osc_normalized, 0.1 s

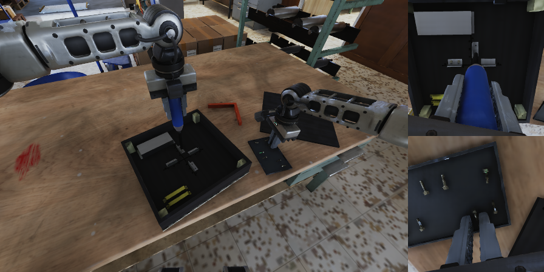R 518 -263 776, 0 0 -100, 98 22 0, 10. L 485 71 956, 0 0 -100, 34 -94 0, 31. Base. Head -1 48. Camera 119 -1 1268, 67 -1 -75, -1 -100 0

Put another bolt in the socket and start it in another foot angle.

[0.001, -0.004, -0.005, 0.000, 0.000, 0.000, 0.82, 0.000, 0.000, -0.010, 0.000, 0.000, 0.000, 0.99, 0.000, 0.000, 0.000, 0.000, 0.000]
